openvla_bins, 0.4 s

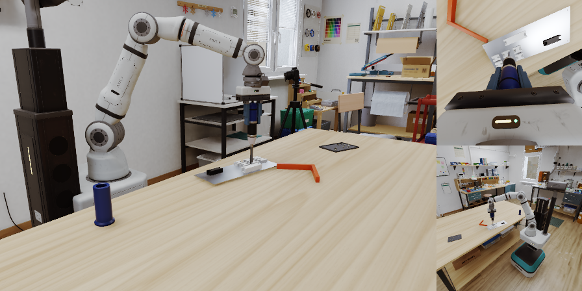R 120 -86 1182, 0 97 25, -92 10 -38, 32. Base. Camera 1147, 0 -97 -25

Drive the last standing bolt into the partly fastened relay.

128 129 128 128 128 128 0 128 128 128
